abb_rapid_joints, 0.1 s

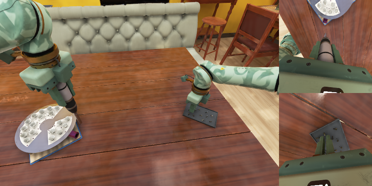R joints 92 47 -105 83 -118 84 -26, 536 -318 786, -4 -3 -100, 63 -77 0, 6. L joints 99 38 -75 107 141 -132 3, 474 164 1010, -1 0 -100, 91 -41 -1, 32. Torso joints 268. Base. Head -8 46. Camera 176 -11 1304, 69 -10 -72, -14 -99 0
T_ROB_R: MoveAbsJ [92.0,47.1,-105.2,83.3,-117.9,84.3,-26.1], vmax, fine, tool0;
T_ROB_R: g_MoveTo 6.3;
T_ROB_L: MoveAbsJ [98.9,38.5,-74.5,107.3,141.4,-131.7,2.8], vmax, fine, tool0;
T_ROB_L: g_MoveTo 32.4;
Set_torso [268.0];
Set_base [0.0,0.0,0.0];
Set_head [-8.0,45.6];

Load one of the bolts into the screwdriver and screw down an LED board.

T_ROB_R: MoveAbsJ [91.7,47.1,-105.3,83.2,-117.9,83.9,-26.5], vmax, fine, tool0;
T_ROB_L: MoveAbsJ [99.0,38.4,-74.6,107.3,141.5,-131.8,2.8], vmax, fine, tool0;
T_ROB_L: g_MoveTo 22.4;
